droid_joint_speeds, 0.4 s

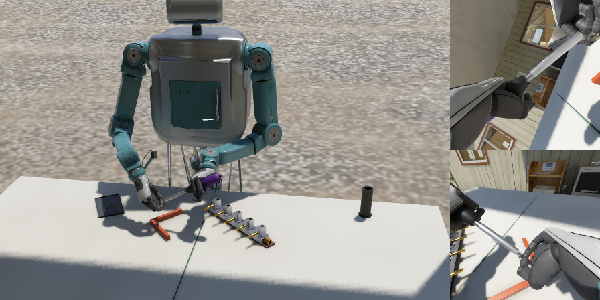R joints 14 17 -26 94 39 -56 35, 443 -62 831, -19 62 -76, 98 5 -20, 0, tips 18 42 106, 19 54 108, 6 45 63. L joints 7 10 -45 95 -74 -49 60, 492 94 890, 72 30 -62, -69 30 -66, 0, tips 35 -64 103, 20 -37 68, 6 -37 67. Torso joints 378. Base. Camera 2022 437 1841, -89 -15 -43, -16 99 -2

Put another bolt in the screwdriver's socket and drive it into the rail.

[-0.02, 0.05, 0.03, 0.13, 0.01, -0.08, 0.05, 1.00, 0.000, 0.000, 0.000, 0.000, 0.000, 0.000, 0.000, 0.000, 0.000, 0.00, 0.00, 0.00, 0.00, 0.00, 0.00, 0.00, 1.00, 0.000, 0.000, 0.000, 0.000, 0.000, 0.000, 0.000, 0.000, 0.000, 0.000, 0.000, 0.000, 0.000]
